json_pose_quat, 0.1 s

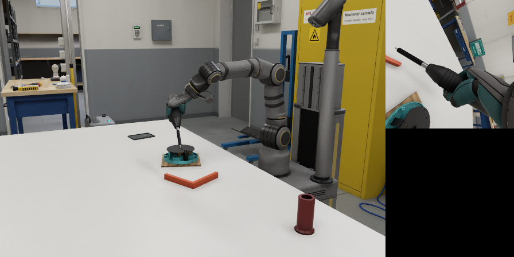R 513 12 180, 3 -33 -94, 99 -14 8, 0, tips 14 38 100, 17 43 102, 4 34 100. Base. Camera 931 1177 448, -38 -90 -23, -92 39 -1
{"arm": {"position": [0.513, 0.012, 0.180], "rotation": [0.140, 0.748, 0.642, -0.098], "gripper": 0.000, "thumb": [0.014, 0.038, 0.100], "index": [0.017, 0.043, 0.102], "middle": [0.004, 0.034, 0.100]}, "base": [0.000, 0.000, 0.000]}

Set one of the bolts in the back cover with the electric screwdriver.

{"arm": {"position": [0.488, -0.022, 0.206], "rotation": [0.155, 0.758, 0.585, -0.242], "thumb": [0.019, 0.065, 0.083], "index": [0.016, 0.023, 0.091], "middle": [0.004, 0.032, 0.098]}}
